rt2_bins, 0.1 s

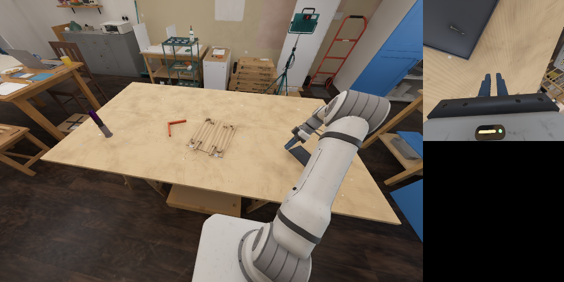R 578 -162 64, -25 44 -86, -90 22 38, 12. Base. Head 10 48. Camera 1 164 675, 66 12 -74, 18 -98 0

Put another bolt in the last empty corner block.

0 130 117 128 136 120 146 227 128 128 128 128 128
